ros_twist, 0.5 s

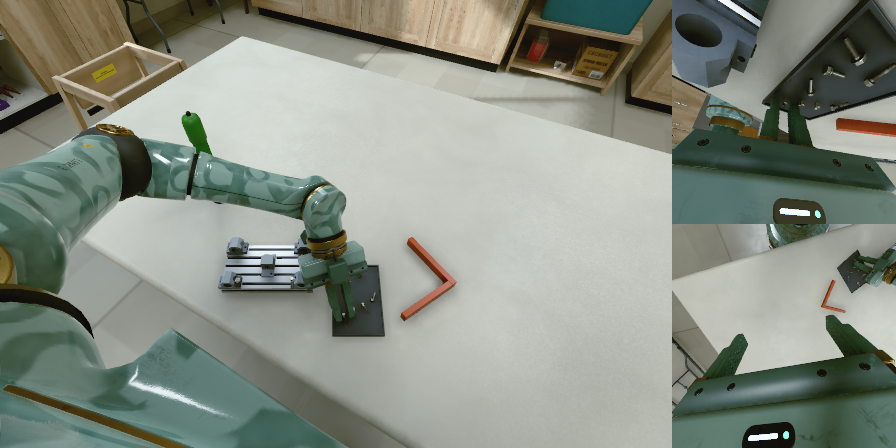R 369 -183 467, 1 0 -100, 0 100 0, 110. L 352 149 24, -39 -46 -80, 76 -65 0, 13. Base. Camera 132 38 604, 53 31 -79, 50 -87 0

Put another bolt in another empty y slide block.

right_twist: {linear: {x: 0.000, y: 0.000, z: 0.000}, angular: {x: 0.00, y: 0.00, z: 0.00}}
right_gripper: {position: 0.110}
left_twist: {linear: {x: 0.000, y: 0.001, z: -0.004}, angular: {x: 0.00, y: 0.00, z: 0.00}}
left_gripper: {position: 0.000}
cmd_vel: {linear: {x: 0.000, y: 0.000}, angular: {z: 0.000}}
